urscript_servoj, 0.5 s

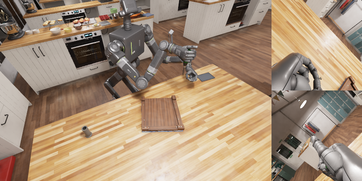R joints 52 1 -36 112 151 82 -55, 591 -46 447, 88 47 -2, 47 -88 2, 0, tips 65 95 80, 22 41 70, 5 41 71, -11 38 70, -29 44 74. L joints 27 13 -12 91 57 -58 52, 564 54 133, 3 -95 -31, -95 -12 28, 0, tips 19 -41 106, 20 -53 107, 7 -45 63, -10 -43 56, -22 -42 51. Torso joints 283. Base. Camera 724 -846 850, -46 56 -69, 81 58 -7
servoj([0.9115, 0.0257, -0.6295, 1.9479, 2.6334, 1.4381, -0.9685]) # right
rq_move(255) # right
set_thumb([0.065, 0.095, 0.080]) # right
set_index([0.022, 0.041, 0.070]) # right
set_middle([0.005, 0.041, 0.071]) # right
set_ring([-0.011, 0.038, 0.070]) # right
set_little([-0.029, 0.044, 0.074]) # right
servoj([0.4662, 0.2184, -0.2157, 1.5891, 0.9862, -1.0128, 0.9141]) # left
rq_move(255) # left
set_thumb([0.019, -0.041, 0.106]) # left
set_index([0.020, -0.053, 0.107]) # left
set_middle([0.007, -0.045, 0.063]) # left
set_ring([-0.010, -0.043, 0.056]) # left
set_little([-0.022, -0.042, 0.051]) # left
set_torso([0.283])
set_base([0.000, 0.000, 0.0000])

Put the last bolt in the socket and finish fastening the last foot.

servoj([0.9408, -0.0071, -0.6404, 1.9139, 2.6357, 1.4397, -0.9702]) # right
set_thumb([0.064, 0.096, 0.080]) # right
set_index([0.022, 0.042, 0.067]) # right
set_middle([0.006, 0.043, 0.068]) # right
set_ring([-0.011, 0.039, 0.067]) # right
set_little([-0.029, 0.044, 0.072]) # right
servoj([0.5008, 0.1884, -0.3511, 1.4086, 1.5295, -0.8126, 0.5029]) # left
set_thumb([0.021, -0.047, 0.103]) # left
set_index([0.020, -0.048, 0.104]) # left
set_ring([-0.010, -0.043, 0.057]) # left
